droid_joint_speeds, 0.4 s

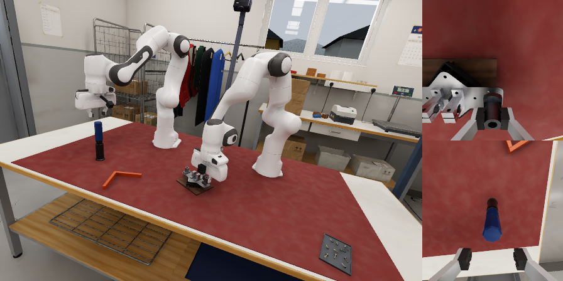R joints -45 -16 21 147 8 49 -112, 450 -533 262, 0 0 -100, 99 -14 0, 56. L joints 48 18 -10 142 10 20 3, 442 84 68, 0 0 -100, 43 90 0, 18. Camera 1262 304 576, -90 -25 -35, -31 94 13

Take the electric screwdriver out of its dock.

[0.00, 0.00, 0.00, 0.00, 0.00, 0.00, 0.00, 0.30, 0.00, 0.03, 0.00, -0.03, 0.00, 0.03, 0.00, 1.00]
